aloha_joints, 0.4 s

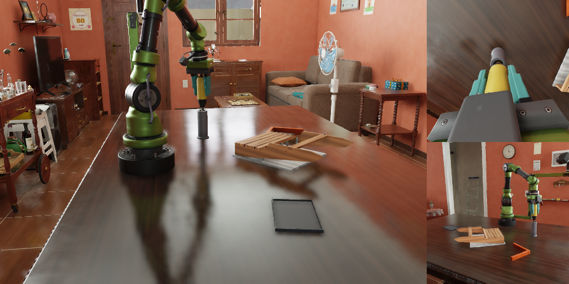R joints -21 8 40 112 -26 65 -10, 204 316 181, 8 9 -99, 84 -55 2, 37. Camera 73 -1130 382, 11 96 -27, 99 -12 -2
[-0.368, 0.146, 0.694, 1.953, -0.445, 1.128, -0.170, 0.39]

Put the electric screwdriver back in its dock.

[-0.373, 0.157, 0.692, 1.963, -0.451, 1.108, -0.151, 0.29]
